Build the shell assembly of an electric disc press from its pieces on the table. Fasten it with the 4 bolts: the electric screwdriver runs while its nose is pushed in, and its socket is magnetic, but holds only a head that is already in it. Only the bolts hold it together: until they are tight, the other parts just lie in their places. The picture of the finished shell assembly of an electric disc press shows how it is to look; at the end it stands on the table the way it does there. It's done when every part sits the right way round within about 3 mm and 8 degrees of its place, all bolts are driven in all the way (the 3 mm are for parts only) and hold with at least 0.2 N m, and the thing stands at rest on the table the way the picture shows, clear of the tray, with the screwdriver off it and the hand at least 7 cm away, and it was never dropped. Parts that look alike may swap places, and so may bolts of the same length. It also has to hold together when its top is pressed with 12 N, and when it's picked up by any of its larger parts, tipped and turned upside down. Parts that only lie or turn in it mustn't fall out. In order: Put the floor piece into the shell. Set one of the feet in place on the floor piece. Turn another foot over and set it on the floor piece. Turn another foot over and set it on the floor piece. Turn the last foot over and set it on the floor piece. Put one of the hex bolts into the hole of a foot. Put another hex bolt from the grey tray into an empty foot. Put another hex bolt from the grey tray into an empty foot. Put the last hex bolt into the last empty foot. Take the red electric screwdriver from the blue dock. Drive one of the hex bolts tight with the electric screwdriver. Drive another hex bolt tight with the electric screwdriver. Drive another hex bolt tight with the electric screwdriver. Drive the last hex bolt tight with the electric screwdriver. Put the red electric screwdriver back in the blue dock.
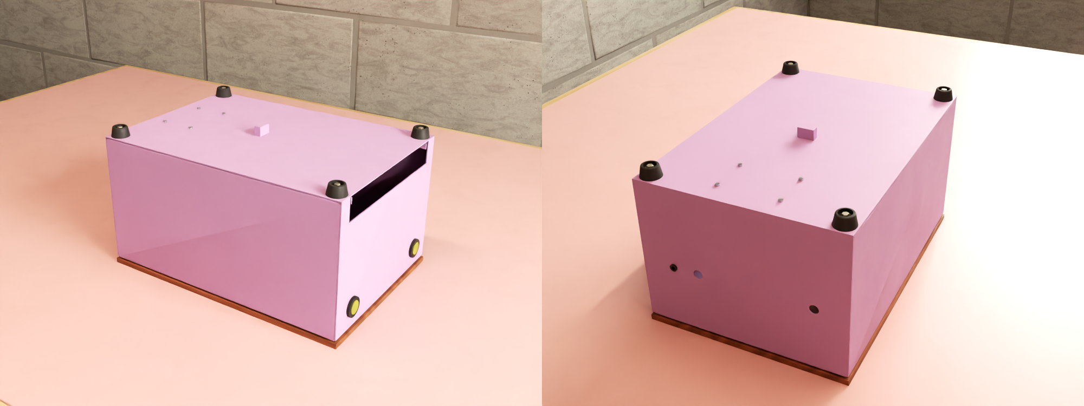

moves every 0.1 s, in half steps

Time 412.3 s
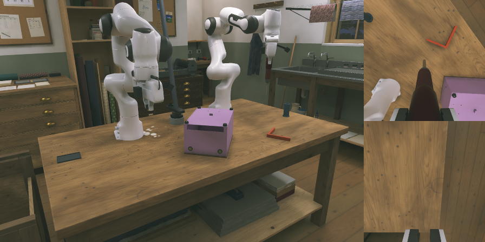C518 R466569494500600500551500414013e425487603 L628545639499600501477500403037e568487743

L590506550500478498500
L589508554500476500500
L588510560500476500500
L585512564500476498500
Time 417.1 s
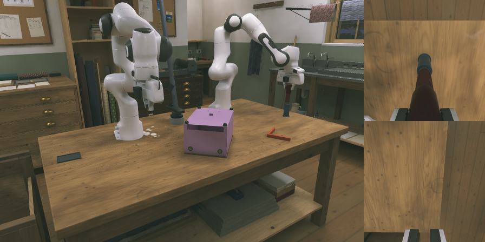C518 R466569494500600500551500414013e425487603 L688598705500600500550500414037e589485721

L500502500
hold
hold
L500498500
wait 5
L498500500500500500524
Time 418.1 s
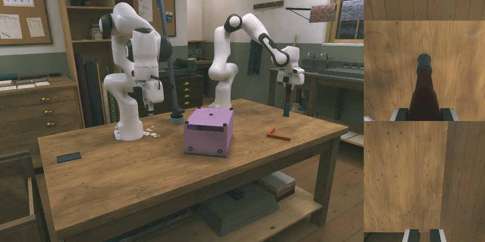C518 R466569494500600500551500414013e425487603 L688599705500600500550500414037e589485720

hold
hold
hold
hold
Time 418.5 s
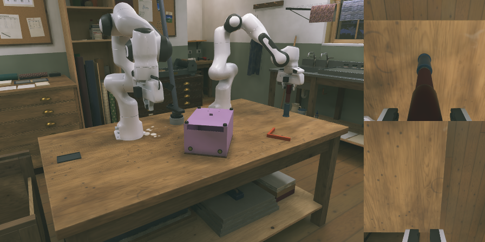C518 R466569494500600500551500414013e425487603 L688599705500600500550500414061e589485720

L500494502
L500486502
L502470500
L502456500
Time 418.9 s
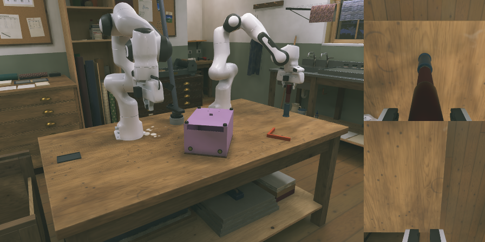C518 R466569494500600500551500414013e425487603 L688595705500600500550500414061e587484722

L500444500
L500442500
L500440498
L500444500
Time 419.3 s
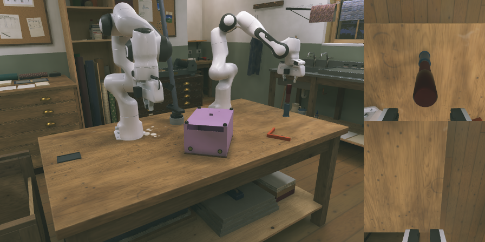C518 R466569494500600500551500414013e425487603 L688583705500600500550500414061e581484728

L500454500
L500470500
L500486500
L500496500
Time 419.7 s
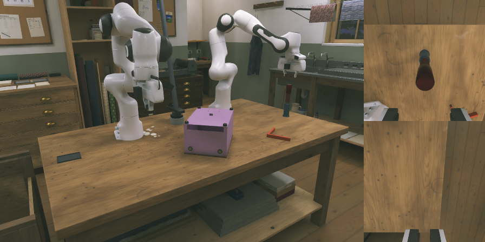C518 R466569494500600500551500414013e425487603 L688576705500600500551500414061e578484731

hold
hold
hold
hold
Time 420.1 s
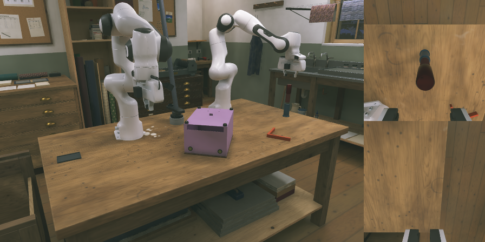C518 R466569494500600500551500414013e425487603 L688576705500600500551500414061e578484731

hold
hold
hold
hold
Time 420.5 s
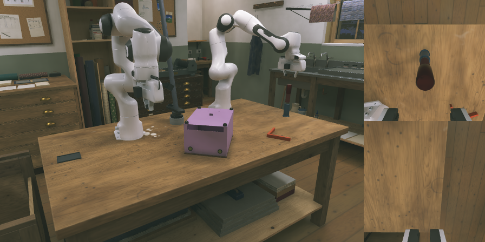C518 R466569494500600500551500414013e425487603 L688576705500600500551500414061e578484731

done
